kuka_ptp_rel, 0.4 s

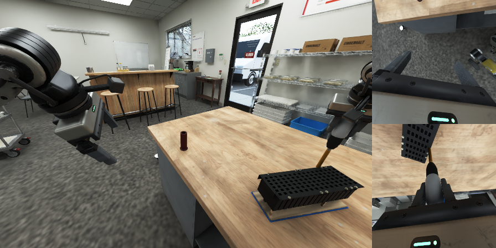R joints 123 44 -120 70 -87 77 -127, 596 -385 274, 36 -23 -90, 52 86 -1, 34. L joints 97 76 -58 134 -83 103 -1, 346 280 290, 42 0 -91, -78 -51 -36, 108. Torso joints 333. Base. Camera 128 23 477, 87 22 -45, 24 -97 0

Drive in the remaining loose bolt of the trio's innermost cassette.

R: PTP_REL {A1 -0.26, A2 0.37, A3 0.08, A4 0.23, A5 0.07, A6 -0.41, A7 0.05}
R: GRIP(24.5)
L: PTP_REL {A1 0.02, A2 -0.08, A3 -0.01, A4 -0.02, A5 -0.01, A6 0.04, A7 0.05}
